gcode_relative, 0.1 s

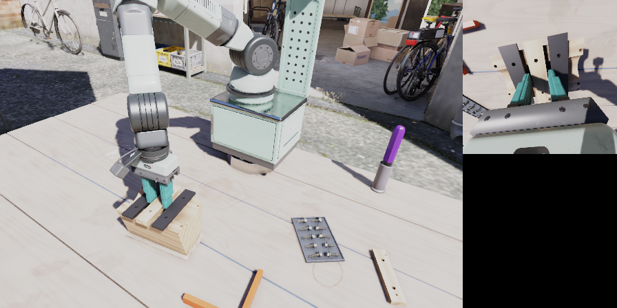R 457 -8 131, 0 -1 -100, 16 -99 1, 35. Camera 817 419 596, -72 -45 -53, -55 84 2

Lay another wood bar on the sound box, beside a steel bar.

G91 G1 X0.0 Y0.1 Z3.4
